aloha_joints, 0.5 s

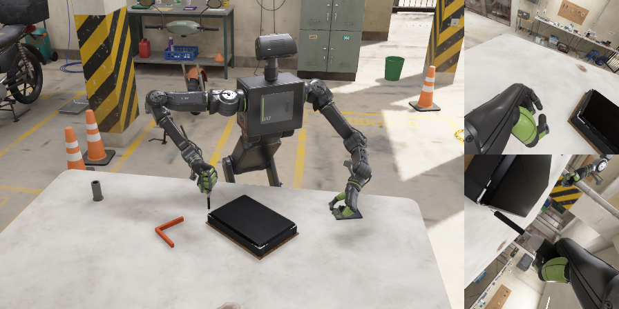R joints 66 105 -102 127 -68 -30 56, 425 -452 206, 86 -50 -11, 50 86 -9, 0, tips 35 63 103, 20 37 69, 6 34 69, -9 31 64, -22 32 60. L joints 44 24 -44 75 74 -48 36, 586 27 90, -17 -78 -61, -99 11 13, 2, tips 17 -35 106, 18 -59 108, 7 -44 74, -9 -40 66, -21 -39 59. Torso joints 394. Base. Camera 1859 -812 1147, -84 28 -47, 32 95 -1
[0.770, 0.427, -0.769, 1.314, 1.284, -0.830, 0.637, 0.02, 0.017, -0.035, 0.106, 0.018, -0.059, 0.108, 0.007, -0.044, 0.074, -0.009, -0.040, 0.066, -0.021, -0.039, 0.059, 1.147, 1.839, -1.789, 2.208, -1.184, -0.519, 0.982, 0.00, 0.035, 0.063, 0.103, 0.020, 0.037, 0.069, 0.006, 0.034, 0.069, -0.009, 0.031, 0.064, -0.022, 0.032, 0.060, 0.394, 0.000, 0.000, 0.000]

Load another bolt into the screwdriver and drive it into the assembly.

[0.770, 0.427, -0.769, 1.314, 1.284, -0.830, 0.636, 0.02, 0.017, -0.035, 0.106, 0.018, -0.060, 0.108, 0.007, -0.044, 0.074, -0.009, -0.040, 0.067, -0.021, -0.039, 0.059, 1.134, 1.822, -1.813, 2.205, -1.197, -0.552, 0.983, 0.00, 0.035, 0.065, 0.102, 0.020, 0.045, 0.058, 0.005, 0.046, 0.060, -0.010, 0.042, 0.049, -0.021, 0.041, 0.052, 0.394, 0.000, 0.000, 0.000]
